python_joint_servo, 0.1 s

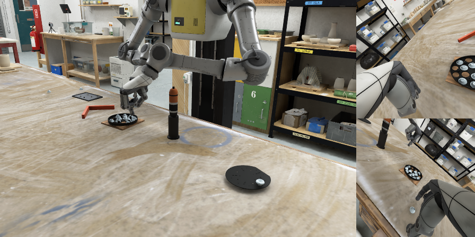R joints 6 43 -74 138 -19 -82 68, 333 -118 54, 2 0 -100, 97 25 2, 44, tips 12 9 132, 17 91 133, 7 47 80, -11 44 71. L joints 29 42 -47 113 28 -67 37, 609 162 104, 0 0 -100, -91 42 0, 0, tips 22 -48 87, 19 -51 134, 7 -48 80, -11 -43 71. Torso joints 782. Base. Camera 1237 966 457, -69 -63 -35, -68 74 1
right.servo_j([0.110, 0.747, -1.298, 2.402, -0.324, -1.430, 1.186])
right.gripper.move(0.044)
right.move_thumb(0.012, 0.009, 0.132)
right.move_index(0.017, 0.091, 0.133)
right.move_middle(0.007, 0.047, 0.080)
right.move_ring(-0.011, 0.044, 0.071)
left.servo_j([0.508, 0.727, -0.824, 1.969, 0.491, -1.161, 0.651])
left.gripper.move(0.000)
left.move_thumb(0.022, -0.048, 0.087)
left.move_index(0.019, -0.051, 0.134)
left.move_middle(0.007, -0.048, 0.080)
left.move_ring(-0.011, -0.043, 0.071)
torso.move(0.782)
base.move(0.000, 0.000, 0.000)

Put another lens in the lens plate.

right.servo_j([0.113, 0.759, -1.293, 2.360, -0.313, -1.380, 1.199])
right.gripper.move(0.032)
right.move_thumb(0.015, 0.019, 0.122)
right.move_index(0.017, 0.082, 0.124)
left.move_index(0.018, -0.052, 0.135)
left.move_middle(0.007, -0.047, 0.080)
left.move_ring(-0.010, -0.043, 0.071)
